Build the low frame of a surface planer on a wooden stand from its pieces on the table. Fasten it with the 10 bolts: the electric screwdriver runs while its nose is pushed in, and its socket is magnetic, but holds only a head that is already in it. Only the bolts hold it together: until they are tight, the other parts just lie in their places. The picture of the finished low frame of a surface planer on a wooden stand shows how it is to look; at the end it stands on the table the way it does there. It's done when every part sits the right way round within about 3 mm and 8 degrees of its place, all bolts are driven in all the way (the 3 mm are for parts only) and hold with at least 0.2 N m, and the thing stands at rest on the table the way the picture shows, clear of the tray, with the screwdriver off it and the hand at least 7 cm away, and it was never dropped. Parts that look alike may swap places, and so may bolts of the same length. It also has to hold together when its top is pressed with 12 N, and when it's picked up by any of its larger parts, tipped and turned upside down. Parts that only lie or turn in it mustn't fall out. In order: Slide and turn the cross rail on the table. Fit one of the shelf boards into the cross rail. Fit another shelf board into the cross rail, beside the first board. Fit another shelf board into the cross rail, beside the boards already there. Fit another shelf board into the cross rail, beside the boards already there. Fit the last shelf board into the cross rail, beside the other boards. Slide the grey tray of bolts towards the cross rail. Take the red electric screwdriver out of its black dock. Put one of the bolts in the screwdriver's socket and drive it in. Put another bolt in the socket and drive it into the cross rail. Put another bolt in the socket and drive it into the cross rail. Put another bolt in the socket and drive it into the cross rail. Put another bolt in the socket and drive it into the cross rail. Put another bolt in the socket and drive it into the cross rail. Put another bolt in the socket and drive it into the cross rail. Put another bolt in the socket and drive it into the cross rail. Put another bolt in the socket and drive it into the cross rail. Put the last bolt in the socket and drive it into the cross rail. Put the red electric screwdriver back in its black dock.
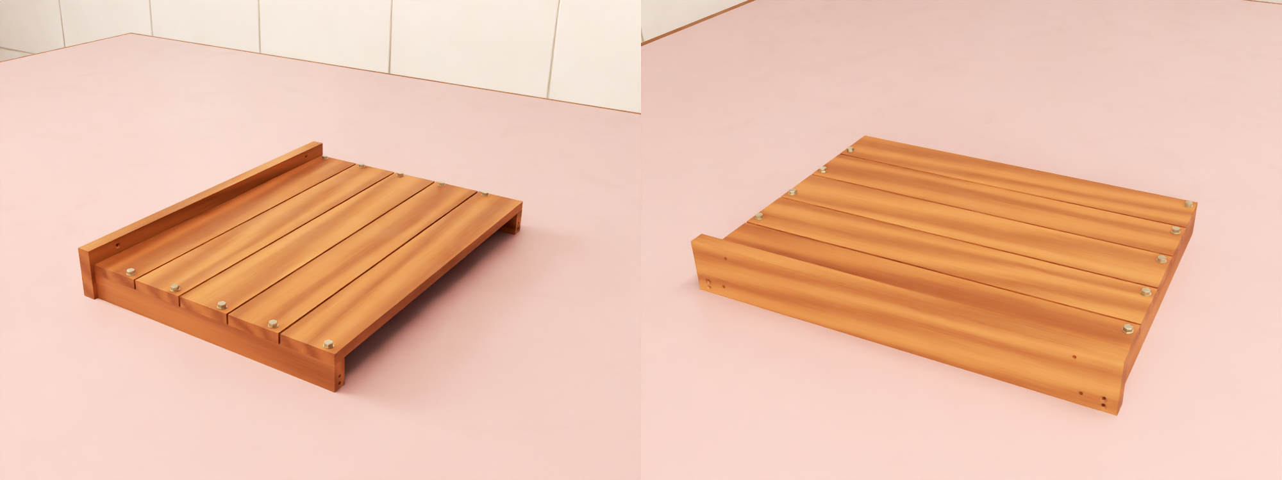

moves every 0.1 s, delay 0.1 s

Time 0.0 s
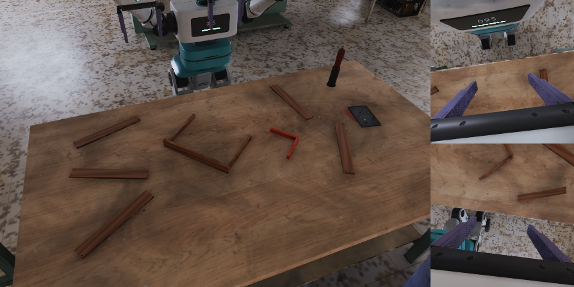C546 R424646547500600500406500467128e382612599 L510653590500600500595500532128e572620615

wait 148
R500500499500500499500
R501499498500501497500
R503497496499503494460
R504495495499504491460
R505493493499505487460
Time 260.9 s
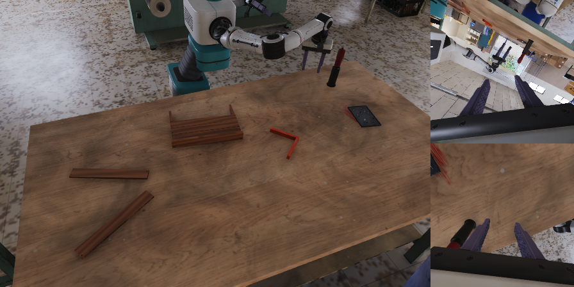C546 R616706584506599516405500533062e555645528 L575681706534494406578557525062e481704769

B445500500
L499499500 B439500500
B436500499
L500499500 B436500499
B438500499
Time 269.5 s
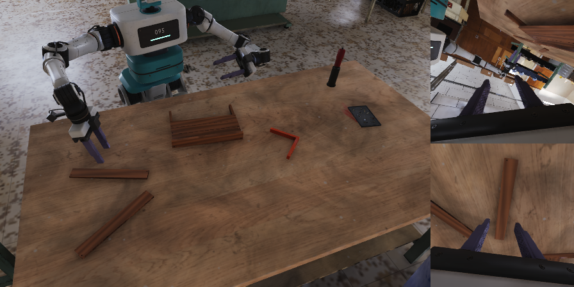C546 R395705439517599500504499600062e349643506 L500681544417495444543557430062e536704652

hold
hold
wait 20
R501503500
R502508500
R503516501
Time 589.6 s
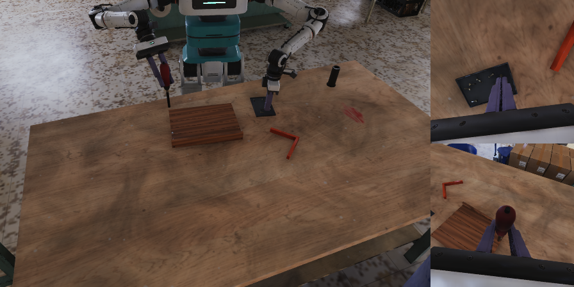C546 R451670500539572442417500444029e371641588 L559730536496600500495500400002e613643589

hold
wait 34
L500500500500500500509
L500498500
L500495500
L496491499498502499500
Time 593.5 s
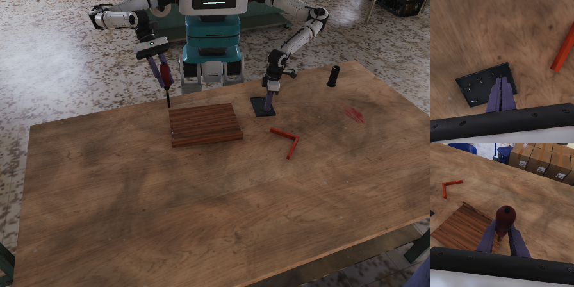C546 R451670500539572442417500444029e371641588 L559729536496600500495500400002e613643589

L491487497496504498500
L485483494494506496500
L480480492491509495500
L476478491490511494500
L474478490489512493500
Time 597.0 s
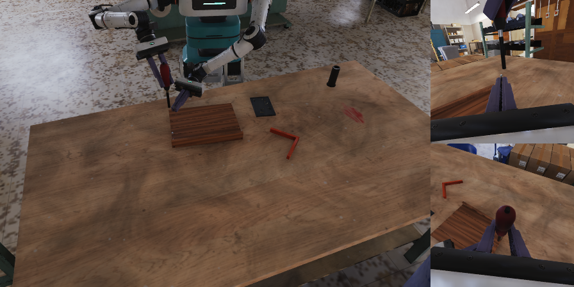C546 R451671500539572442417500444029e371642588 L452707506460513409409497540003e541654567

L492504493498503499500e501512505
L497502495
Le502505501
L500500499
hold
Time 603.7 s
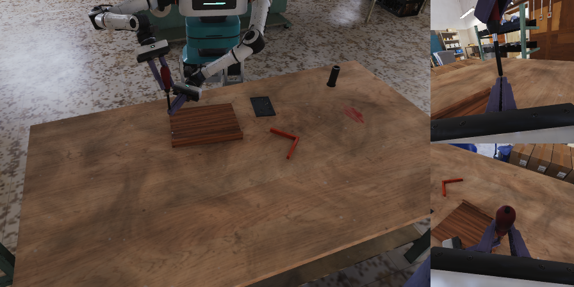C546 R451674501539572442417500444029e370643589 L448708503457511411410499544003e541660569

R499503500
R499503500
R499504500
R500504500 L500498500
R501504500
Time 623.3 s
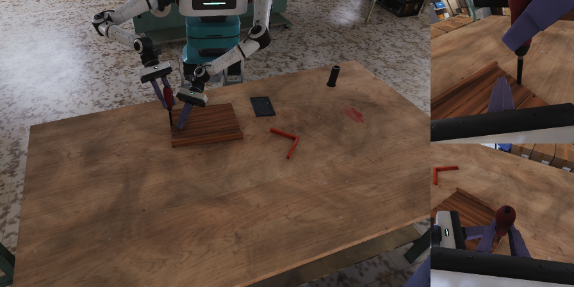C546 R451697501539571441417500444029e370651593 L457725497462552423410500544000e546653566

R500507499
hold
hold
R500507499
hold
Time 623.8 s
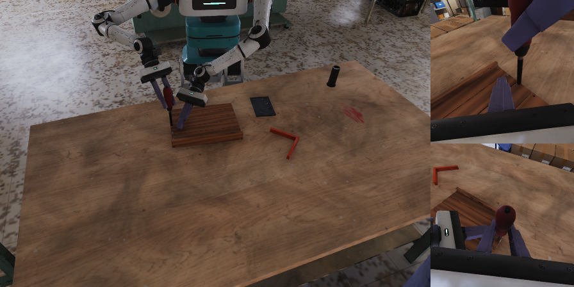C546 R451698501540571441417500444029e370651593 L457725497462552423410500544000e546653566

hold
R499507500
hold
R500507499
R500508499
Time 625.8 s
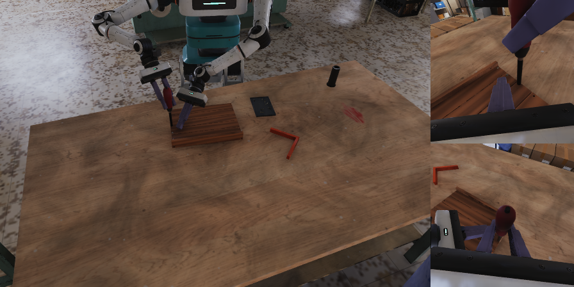C546 R451698501540571442417500444029e370651593 L457725497462552423410500544000e546653566

hold
hold
hold
hold
hold
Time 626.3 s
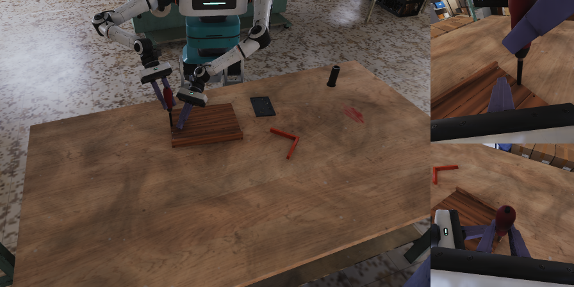C546 R451699501540571441417500444029e370651593 L457725497462552423410500544000e546653566

hold
hold
hold
hold
hold
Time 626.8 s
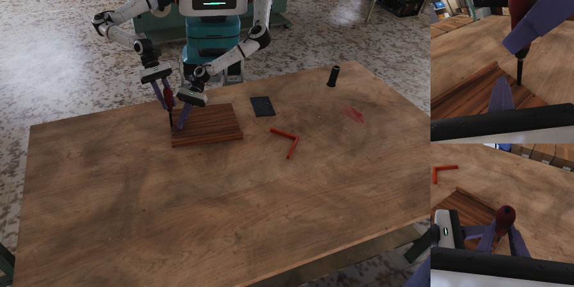C546 R451699501540571441417500444029e370651593 L457725497462552423410500544000e546653566

R500508499
hold
R499509499
hold
hold
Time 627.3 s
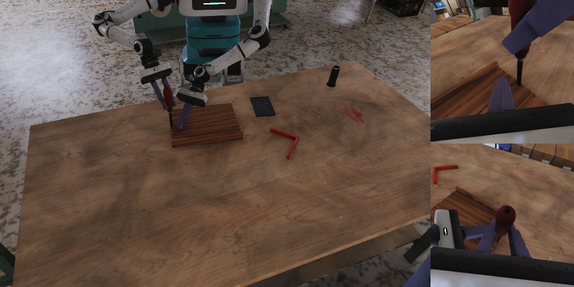C546 R451699501540571442417500444029e370651593 L457725497462552423410500544000e546653566

hold
hold
hold
hold
R499508499
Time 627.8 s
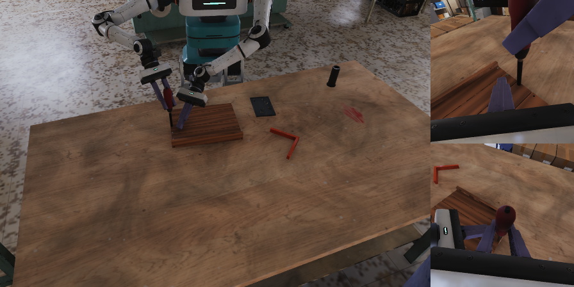C546 R451699501540571442418500443029e370651593 L457725497462552423410500544000e546653566

hold
hold
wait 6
Re504516503
hold
hold
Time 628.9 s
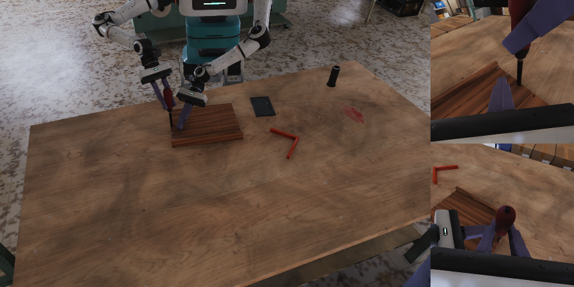C546 R451699501540571442417500444029e371653593 L457725497462552423410500544000e546653566

hold
hold
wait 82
R499506500
R500503500
R500500500
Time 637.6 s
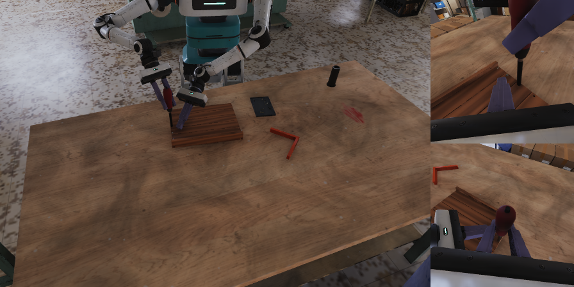C546 R451699501540570441417500444029e371654594 L457725497462552423410500544000e546653566

R501496500
R500489500 L501503501
R500478500 L501502502
R500469500 L501498503
R500466502 L502493504
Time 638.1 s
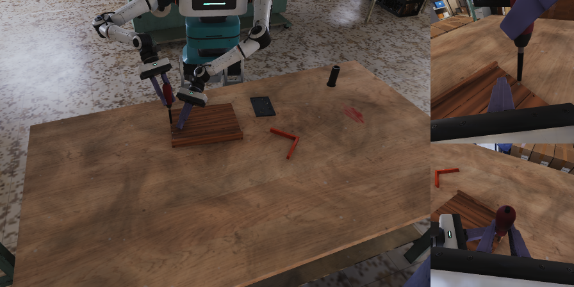C546 R451692501539571442417500444029e371653593 L457725497462553424410500544000e546653565

R499463508 L503486505
R498464515 L507484507502499500514
R497469519 L515486509504496500509
R498477519501499500500 L524490512507494500500
R498485514 L534496515510492500500
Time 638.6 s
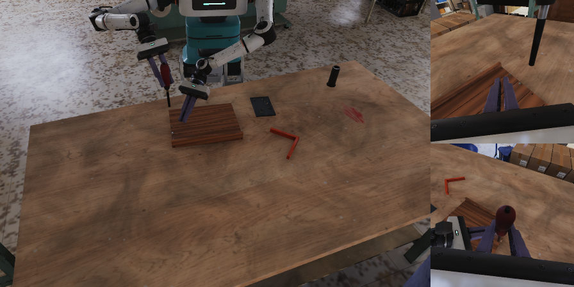C546 R450674508539571442417500444029e368646594 L462718501465556425409498540014e551647564

R499493509 L542500517512490501497
R499497504 L547502519513489501500
L549502520514489500500e533484502
R500500500e500499500 L550502518515488500500
L549503518515488500500
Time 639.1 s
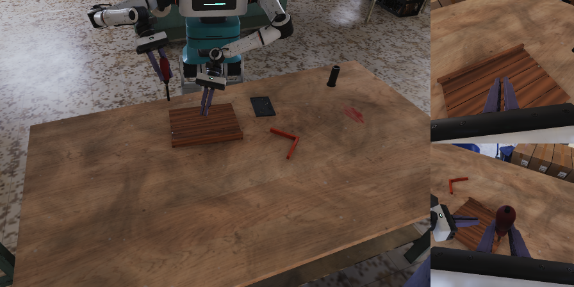C546 R449671511540572443418500443029e367644596 L487718511478573435403490521011e568640563

L548503521515488501497
L548503524515488501500
L548503523515488500500
L549504521515488500509
L550505521515488500503
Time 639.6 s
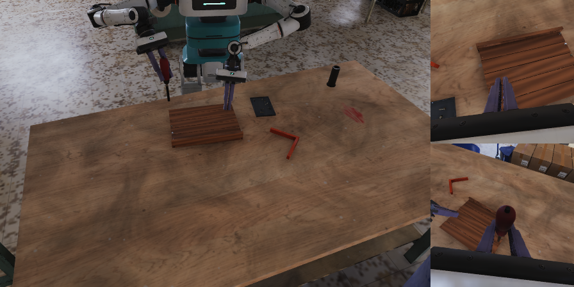C546 R449671511540571443418500443029e367643596 L513719522490588454401486495006e587633568

L550504521515488500500
L547503523515488501500
L545503523515488501500e526493520
Re500500499 L546501523515489500500
L546499522514489500500e523495521
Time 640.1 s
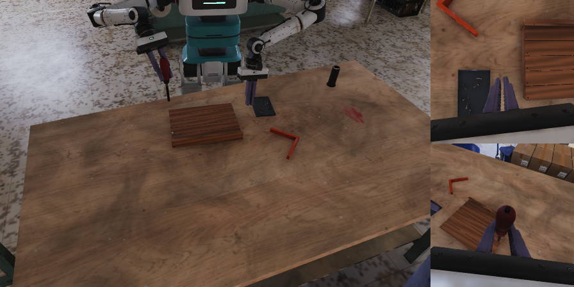C546 R449670511540571442418500443029e366643596 L540720534496598478405490470007e605630579

Re501502499 L543499521514489500500
L538502518513490500500e515497517
L531509515510492500500
R500498500 L522512508507494500500
L512516505
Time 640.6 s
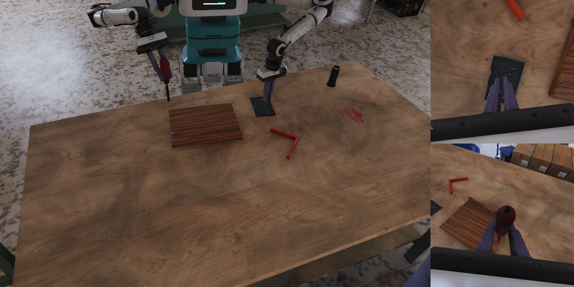C546 R449671511540571442418500443029e367643596 L560723544497600500412498452007e615629590

L505515502502499499500
L502511500
L500506500
L500502500
hold
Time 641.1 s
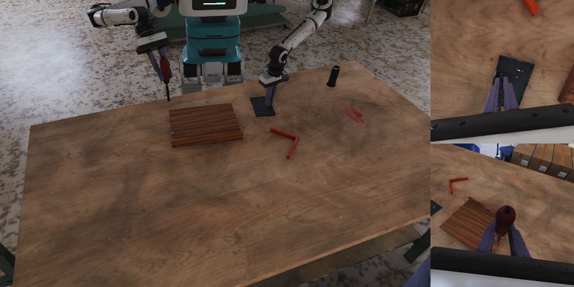C546 R449671511540571443418500443029e366643596 L563728544498600503413500450007e615632590

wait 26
L500501500
L500502500
L500504500
L501507501
L501508501
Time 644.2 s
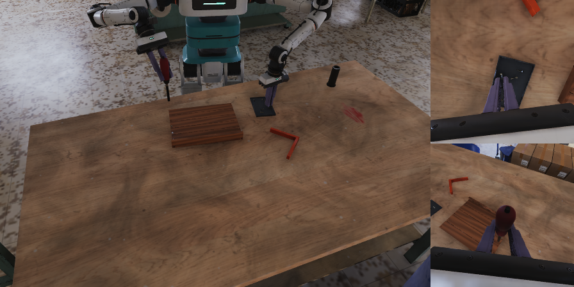C546 R449671511540571442418500443029e367643596 L563729544498600503413500450007e615632590

L501509501
L501507501
L501505500
L500503500
L500503500
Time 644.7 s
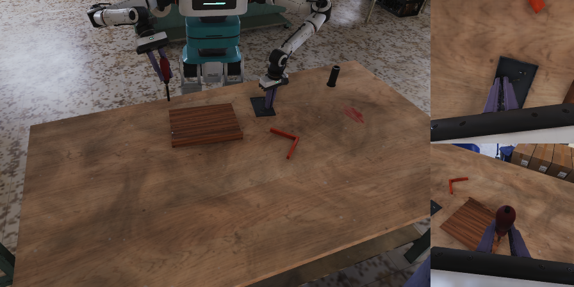C546 R449671511540571442418500443029e367643596 L563733545498600503413500450007e615634589

hold
L500501500500500500493
hold
hold
hold
hold
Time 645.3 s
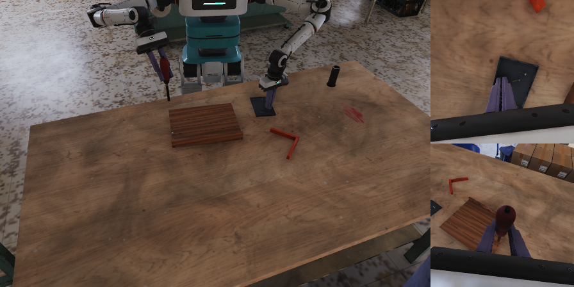C546 R449671511540571442418500443029e367643596 L563734545498600503413500450002e615635589

hold
L500499500
L500497500
L500494500
L500493500
L500493500
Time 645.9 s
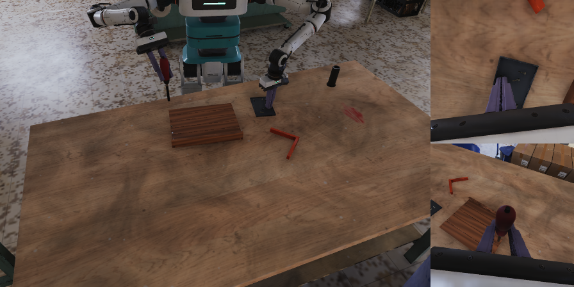C546 R449671511540571443418500443029e367643596 L563733545498600503413500451002e615634589

L500494500
L500496500
hold
hold
hold
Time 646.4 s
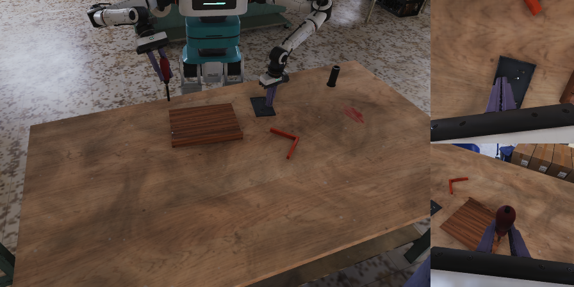C546 R449671511540571442418500443029e367643596 L563730545498600503413500450002e615633590

L500500500
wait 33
L500500500500500500509
L500498500
L499495500499500500500
L494490499497501500500e501492501
Re501501499 L488484497495502500500
L478479493492504500500e497490496
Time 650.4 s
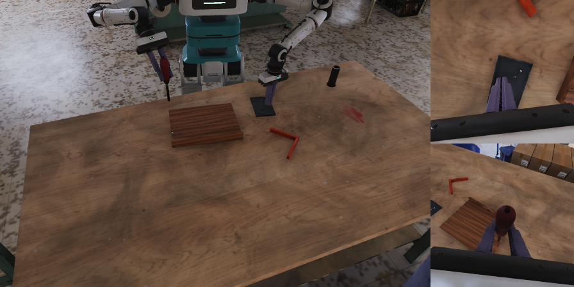C546 R449670511540571442418500443029e366642596 L561727544498600500413498451002e616632590

L470475490489506500500
L464472488486507499500
L460473488484508499500
L458475486484508500500
L458478486484508500500e481492482
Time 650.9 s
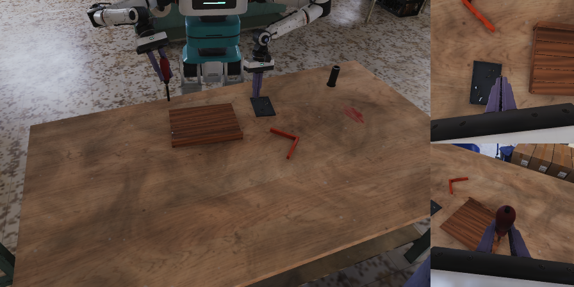C546 R449671511540571442418500443029e367643596 L543712538498597475407489464003e611626586

L459482488484508500500
L460486490484509499500
L460489489483509499500
L459490487483508500500
L458491488484508500500
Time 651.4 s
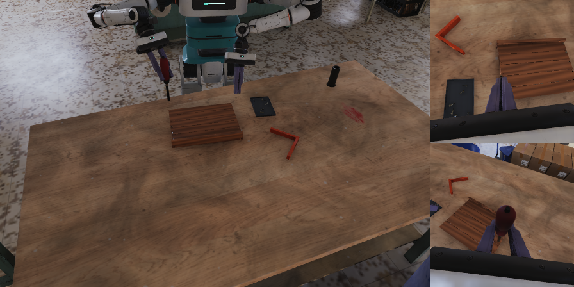C546 R449671511540572442418500443029e367643596 L520704532492585448403482485003e599625575

L457491489484508499500
L457492489483508499500
L458493489483508500500
L458495489484509500500
L457497489484509499500e462510490
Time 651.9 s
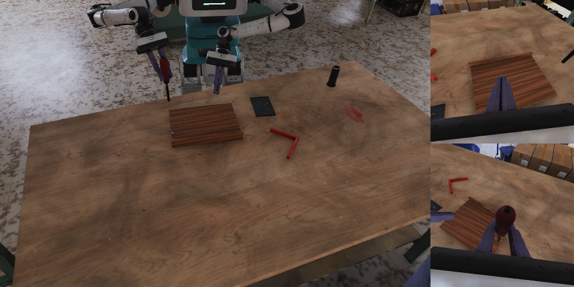C546 R449671511540572442418500443029e367643596 L496700526483565426402481505003e579630565

L457498489483508499500
L458500490483508500500
L459503490484509500500
L460505490484509499500
L459509492484508499500
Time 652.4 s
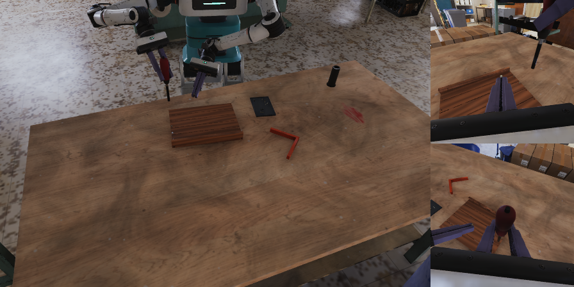C546 R449671511540572443418500443029e367643596 L472700520471539413404487526003e559638562

L458512494484508500500e467530507
L460513494485508500500e476539511
L464514492487507499500e483541514
L472512491490506499500e488535514
L481509492493504499500e494525512
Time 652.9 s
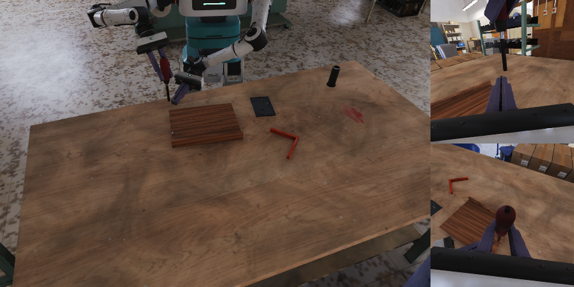C546 R449671511540572442418500443029e367643596 L450706516459515410409497541003e543656567

L490506493e498517508
L497504494499501500500
L501502496e503506502
hold
L501501500
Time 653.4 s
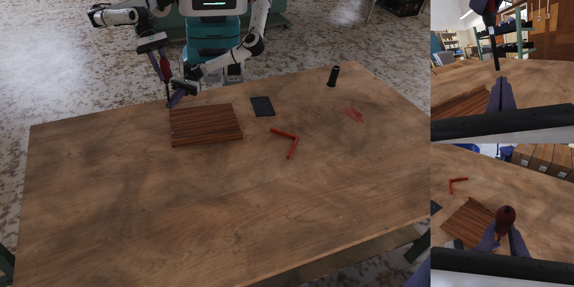C546 R449671511540571442418500443029e367643596 L446708514456510411410499544003e541664571

hold
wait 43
R499501500
R498502500
R498503501
R499504501
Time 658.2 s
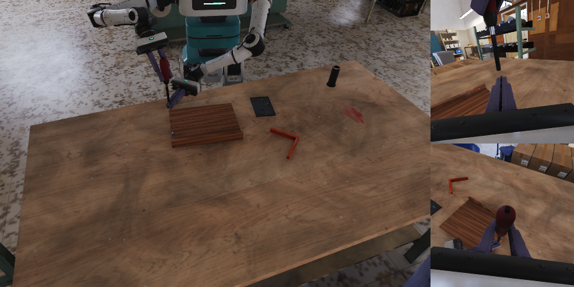C546 R449671511540571442418500443029e366643596 L446708514456510411410499544003e542664571

R499504501
R498504501 L500499500
R499504501
R500503501
R500502501
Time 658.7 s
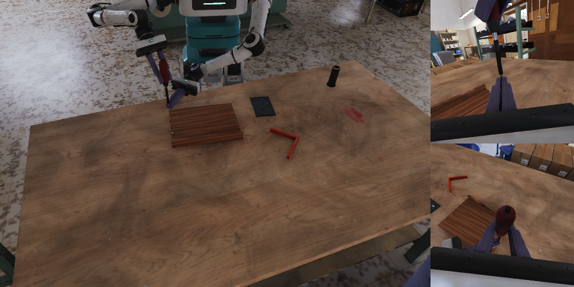C546 R448674511540571442418500443029e366643598 L446708514456510411410499544003e542664571

R499502501
hold
R500502500
R500502500
R499502500
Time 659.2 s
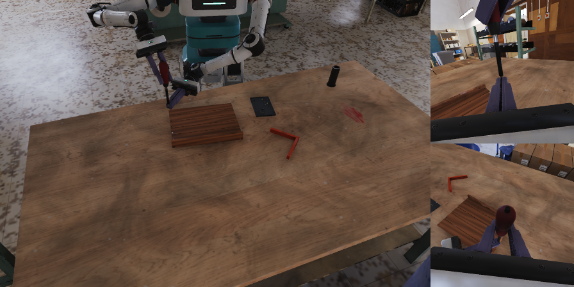C546 R448675512540571442418500443029e365643598 L446708514456511411410499544003e542664571

R499503500
R499503499
R500503499
R500503500 L500498500
R499505500 L500498500499500500500
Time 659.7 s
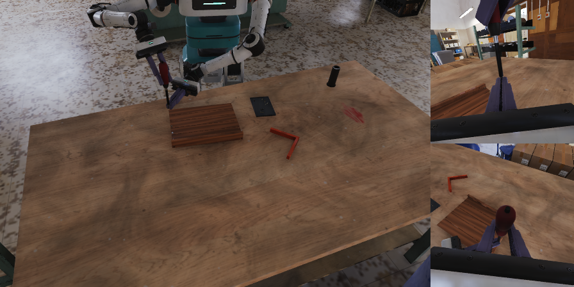C546 R448676511540571443418501443029e365644598 L446709514456511411410499544003e542664571

R499506500
R498506499
hold
R499504500
hold
